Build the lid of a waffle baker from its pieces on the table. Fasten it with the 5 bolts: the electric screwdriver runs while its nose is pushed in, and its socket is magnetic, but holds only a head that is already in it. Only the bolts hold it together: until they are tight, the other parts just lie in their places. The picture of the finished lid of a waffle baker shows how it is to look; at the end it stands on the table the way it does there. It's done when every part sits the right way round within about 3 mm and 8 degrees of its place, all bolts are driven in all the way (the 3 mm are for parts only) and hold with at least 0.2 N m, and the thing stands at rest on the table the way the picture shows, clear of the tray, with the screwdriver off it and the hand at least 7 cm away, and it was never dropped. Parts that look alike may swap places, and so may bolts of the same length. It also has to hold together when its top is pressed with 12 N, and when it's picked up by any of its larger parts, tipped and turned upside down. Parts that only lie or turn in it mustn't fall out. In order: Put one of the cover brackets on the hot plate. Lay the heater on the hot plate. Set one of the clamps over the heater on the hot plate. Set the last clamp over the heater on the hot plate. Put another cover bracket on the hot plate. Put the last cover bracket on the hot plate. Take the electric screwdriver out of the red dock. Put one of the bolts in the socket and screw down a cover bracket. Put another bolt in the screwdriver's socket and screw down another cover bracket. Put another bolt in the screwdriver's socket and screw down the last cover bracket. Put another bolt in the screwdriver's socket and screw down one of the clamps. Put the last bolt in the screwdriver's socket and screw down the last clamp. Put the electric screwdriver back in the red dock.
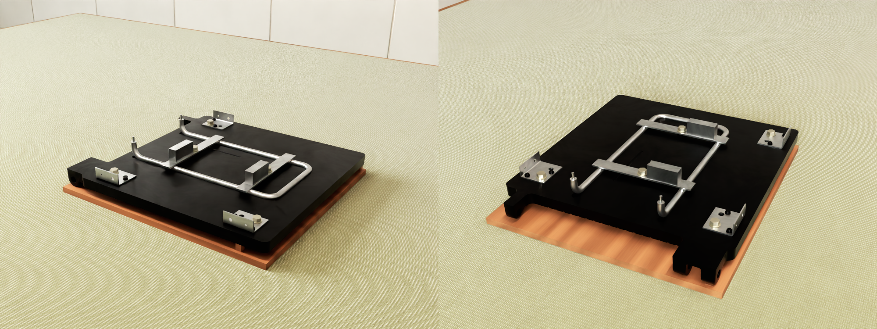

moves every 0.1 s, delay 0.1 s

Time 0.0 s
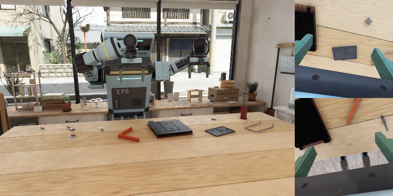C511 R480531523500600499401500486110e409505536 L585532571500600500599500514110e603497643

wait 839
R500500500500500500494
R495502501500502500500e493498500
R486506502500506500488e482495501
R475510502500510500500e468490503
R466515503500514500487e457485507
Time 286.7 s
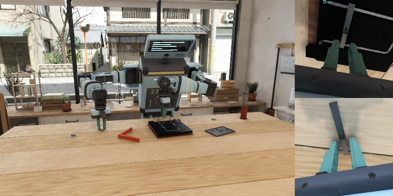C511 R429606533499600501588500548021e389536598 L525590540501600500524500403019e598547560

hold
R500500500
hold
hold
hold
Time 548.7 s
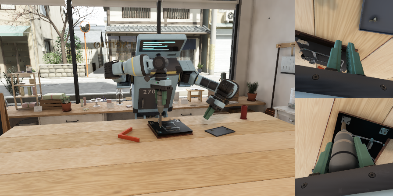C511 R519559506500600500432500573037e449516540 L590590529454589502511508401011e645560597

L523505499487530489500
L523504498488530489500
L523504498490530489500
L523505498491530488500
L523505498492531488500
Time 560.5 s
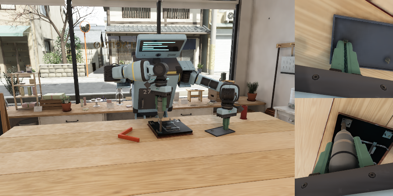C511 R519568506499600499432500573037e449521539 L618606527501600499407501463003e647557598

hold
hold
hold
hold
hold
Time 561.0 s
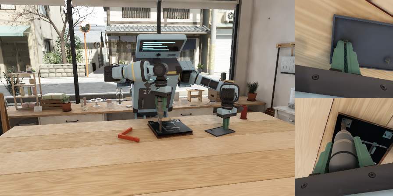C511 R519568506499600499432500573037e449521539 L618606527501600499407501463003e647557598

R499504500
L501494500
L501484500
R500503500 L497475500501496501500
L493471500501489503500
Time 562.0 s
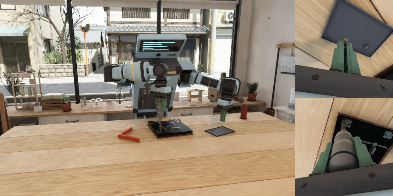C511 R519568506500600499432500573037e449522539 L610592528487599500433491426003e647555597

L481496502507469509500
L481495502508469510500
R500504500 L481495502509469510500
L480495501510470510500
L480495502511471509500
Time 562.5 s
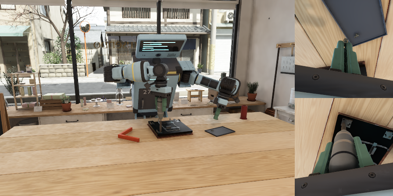C511 R519568506500600499432500573037e448522539 L601590529471596501481496402003e646557597

R500504500 L481495502512471509500e500501501
L481494501513471510500
L481494501514471510500
L481495502515472509500
R500504499 L481496502516473509500
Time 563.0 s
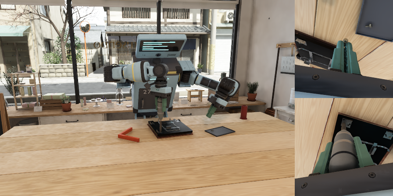C511 R519569506500600499432500573037e448522539 L590587530454589502534520408003e646559597

L481496501517474510500
R500504500 L480497501519474510500
L480497501520474510500
L481497502520475509500
L481498502521476509500
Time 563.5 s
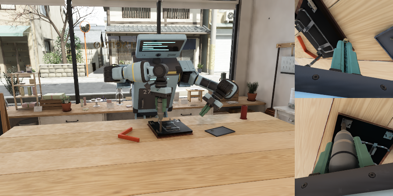C511 R519569506500600499432500573037e448522539 L578585532436577503567557452003e645563598

L481498502522477510500e500503502
R500504500 L481498501522478510500
R500504500 L482498501523479509500
L482498502525479509500
L482498501526480509500
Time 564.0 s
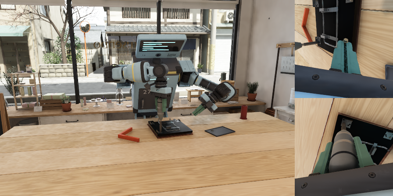C511 R519569506500600499432500573037e448522539 L568583533423564503564576510003e644566598

L481499501525482510500
L481499501526482510500
L482499502527483509500
L482499502528485509500
L482499502528485509500e498504500
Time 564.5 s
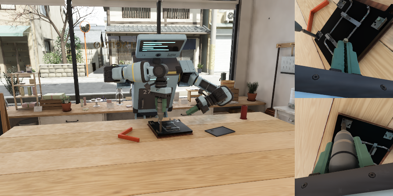C511 R519569506500600499432500573037e448522539 L559583534413550503541568561003e642569599

L483499501528486509500
L483499501529487509500
L483499501529489509500
L483499501529490509500
L486499501524492508500
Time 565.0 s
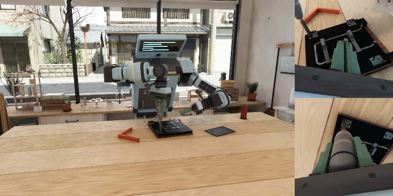C511 R519569506500600499432500573037e448522539 L548582535405532503511523597003e640573598

L489500501518495506500
L493500501511497503500
hold
R500504500
L501500499500500500500
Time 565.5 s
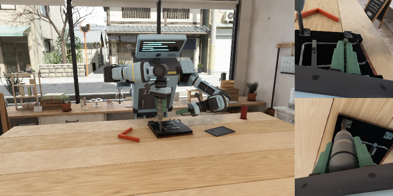C511 R519569506500600499432500573037e448522539 L544581536403524503503500600003e639575598

hold
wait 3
L498501500
R500500500 L492500500
R500496500 L484500500e495499494
R500493500 L473499500
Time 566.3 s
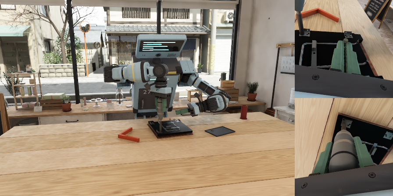C511 R519569506500600499432500573037e448522539 L542581536403524503503500600003e638575597

R500488501 L464499500
R500476502 L460500501
R500469505 L463500501
R500468517 L471500500
R500469530 L481499500
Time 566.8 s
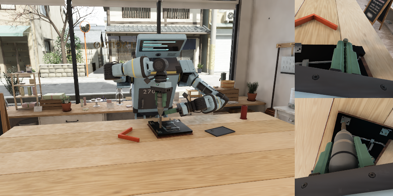C511 R519558508500600500432500573037e448516540 L523581536403524503503500600003e628577589

R499471537 L491500500
R499472540
R500474540e493479507
R500476537e495474509
R500481530
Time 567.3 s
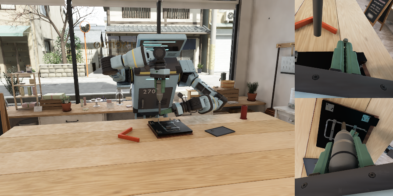C511 R519544528500600499432500573037e444505543 L519581536403524503503500600003e627577587

R501486521
R501493511 L500500500
hold
hold
hold
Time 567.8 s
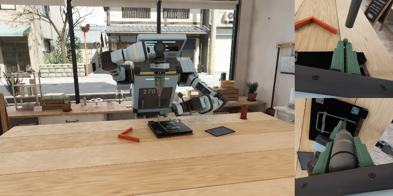C511 R519539536499600499432500573037e444503544 L519581536403524503503500600003e627577588

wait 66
R501503501
R502511502
R502513502
R502509501
R501504500
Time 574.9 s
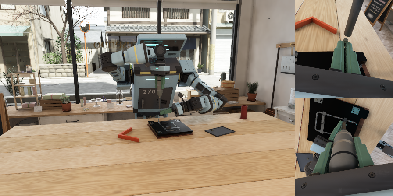C511 R520543536499600500432500573037e444505543 L519581536403524503503500600003e627577588

R501504500
R500504500
R500504500
R500505500 L500498500
R500506500
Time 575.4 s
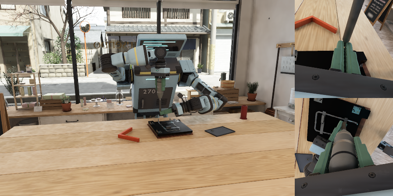C511 R520546536500600499432500573037e444506543 L519582536403525503503500600003e627577588

R500505500 L500498500500500504500
L500498500500500508500
L499498500500500510500
L499498500500500511500
L499498500500499511500e493515508
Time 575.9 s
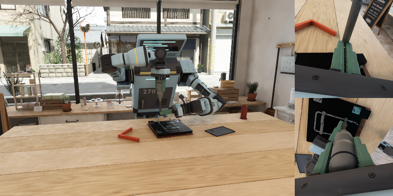C511 R521547536500600500432500573037e444507543 L519582536401516503503500600002e626581590

Re500498501 L499497500500499511500
L499498500500500509500
hold
R500501501
R500499501
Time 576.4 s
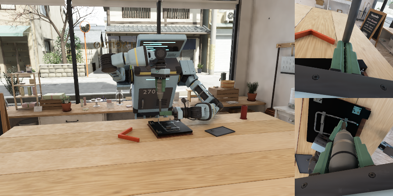C511 R520547536500600499432500573037e444506543 L519582536400502503503500600003e622588593

R500498501
R500498500
R500498500
hold
hold
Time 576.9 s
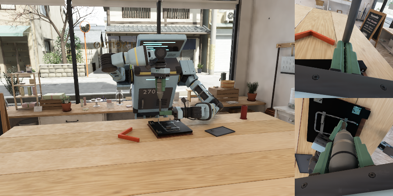C511 R521546536499600499432500573037e444506543 L519581536400501503503500600003e622588593

hold
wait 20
L500500500500500500515
L500500500500500500512
hold
hold
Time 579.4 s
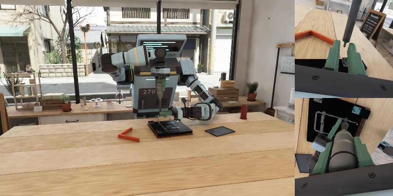C511 R521546536500600500432500573037e444506543 L519581536400501503503500600015e622588593

L503500500
L512501500
R503500498 L522502500498500499500
R508502493 L529503499493500497500
R515506486 L531503498486501494500
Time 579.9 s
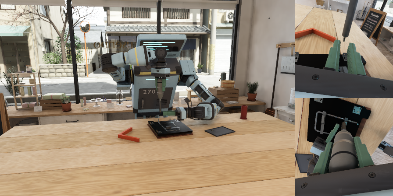C511 R521546535500600500432500573037e444506543 L525582536400502503503503600015e625588595

R522510478 L526503497478502491500
R527513473 L520502497472503489503
R529515472 L517502497470505487500e511485497
R524515477 L517501497471507487496
R515515486 L517502497472508488500
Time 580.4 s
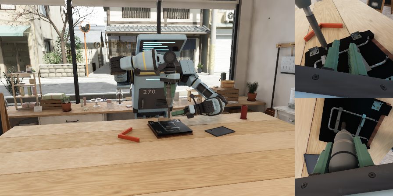C511 R534553522499600500432499573037e458510541 L538583534403522503513546588018e632582597

R506512494 L517502496472509488497
R501506498 L517502496472510487500
L517502497472512487500
L517502497473513488500
L517502496474514488500e505486495
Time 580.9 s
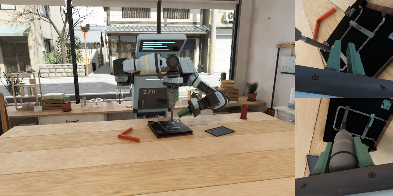C511 R537558520500600499432500573037e462513541 L548585532412547503544579543012e636575594

L517502496475516487500
L518503497476517487503
L518504497476518488500
L519503497477519488500
L519503497478520487495
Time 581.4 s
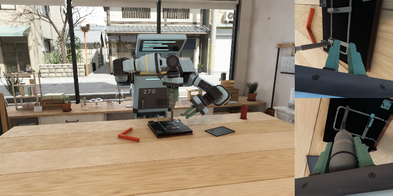C511 R537558520500600500432500573037e462513541 L558587530426567503566574487015e638569592

L519503497479522487500
L519504497480523487500
L519504496481523487500
L519504497483524487500
L518504497484525488500
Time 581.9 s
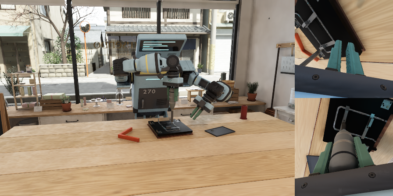C511 R537558520500600500432500573037e462513541 L568588527443582502565546440010e638565590

L518504497485526488500
L519505496486526487500
L519505496487527487500e501488494
L518505496489528487500
L519505497490528487500
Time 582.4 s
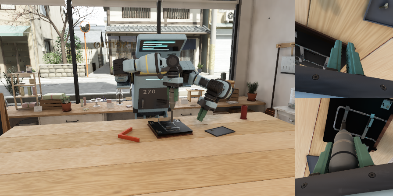C511 R537558520499600500432500573037e462513541 L578591525465594502532513406010e638560587

L519505497491529487500
L520506496493529487500
L520505496495529487500
L519505497496528488500
L517504497497526489500
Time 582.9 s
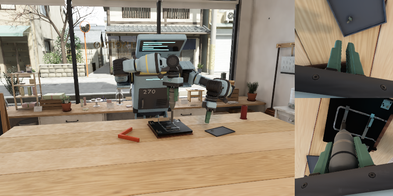C511 R537558519500600500432500573037e462513541 L589594523489599501479498402010e638556585

L514503498499520491500
L509502499499513494500
hold
L501500500500501499500
hold
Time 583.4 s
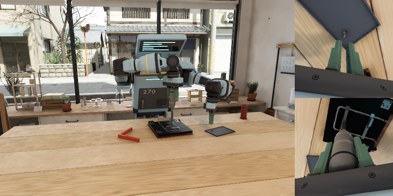C511 R537558520500600500432500573037e462513541 L594595522501600499454500411010e638554584

hold
hold
hold
hold
hold
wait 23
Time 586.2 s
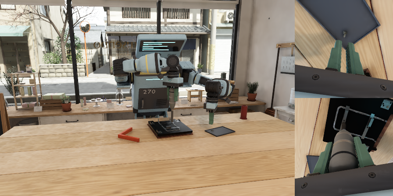C511 R537558520500600500432500573037e462513541 L594595522501600500454500411010e638554584

hold
hold
hold
hold
hold
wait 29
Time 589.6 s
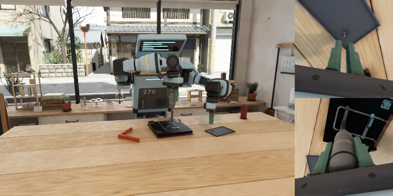C511 R537558520500600500432500573037e462513541 L594595522501600500454500411010e638554584

hold
hold
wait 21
R500502501 L499502500501500503500
R500508501 L499505500503500507500
R500512501 L500509500506501512500
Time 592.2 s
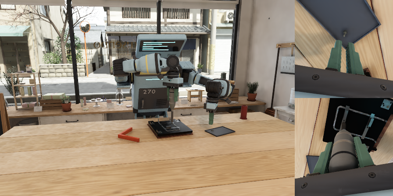C511 R537560520500600499432500573037e462514540 L593596522496600502454500411010e638555584

R500511500 L499512500509501517500
R500507500 L499513501509500518500
R500505500 L499511501507500516500
R500504500 L500509500505500511500e499504501
R500504500 L500508500503501505500
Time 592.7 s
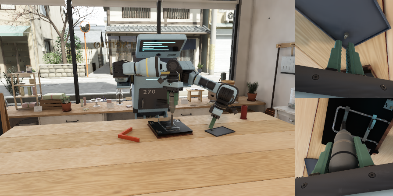C511 R537564520500600500432500573037e462516540 L593602522470594516453500412010e637559585

R499503500 L500508500
L499508501500500500500
L500506501
hold
L500500499500500500490
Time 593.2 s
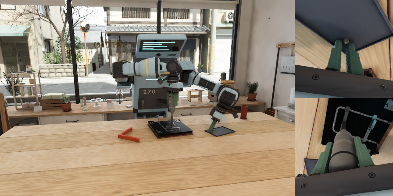C511 R537565520500600499432500573037e461517540 L593605522468593518453500412010e637560585

hold
L500500500
hold
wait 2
L500500499
L500499497
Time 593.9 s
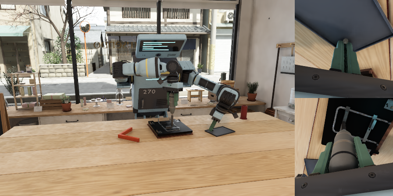C511 R537565520500600499432500573037e461517540 L593605522468593518453500412003e637560585

L500499496500500500515
L500499498500500500507
hold
hold
hold
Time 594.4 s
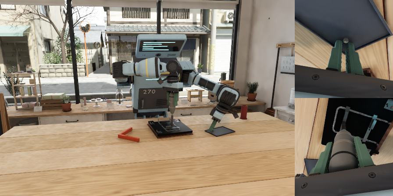C511 R537565520500600499432500573037e461517540 L593605521468593518453500412009e636560584

hold
L500501500499500498500
L500501500497500496500
L500501500495500492500
L500502500494500488500
L499502500493500485500
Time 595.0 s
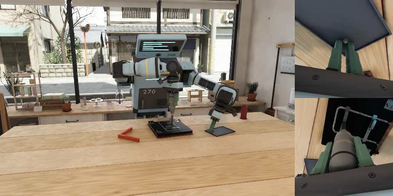C511 R537565520500600499432500573037e461517540 L593605521477596512453500412009e637559585

L500502500492500484500
L501501499493500486500
L501501499495500490500
L500501500497500494500
L500500500
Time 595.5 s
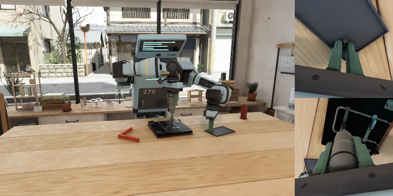C511 R537565520500600499432500573037e461517540 L593606521501600500453500412009e637558585

L500500500500500500491
hold
hold
hold
hold
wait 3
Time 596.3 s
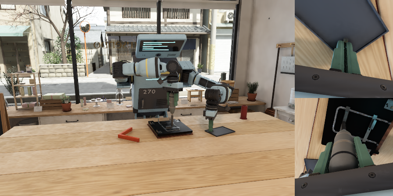C511 R537565520500600499432501573037e461517540 L593606521501600500453500412003e637558585

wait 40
R499500500
hold
hold
hold
R499498500
R499499500
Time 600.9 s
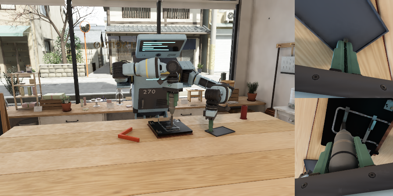C511 R536565520500600500432500573037e461517540 L593606521501600500453500412003e637558585

hold
hold
R501499500
hold
R501500500
hold
